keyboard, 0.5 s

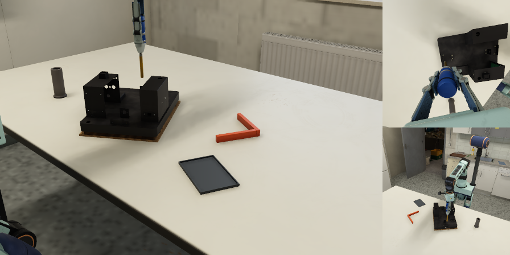R -166 282 1310, 0 100 0, -8 0 -100, 36. Base. Camera 514, 0 42 91, 100 0 0

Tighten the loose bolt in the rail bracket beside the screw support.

> d41 f11 s3 e5 x10
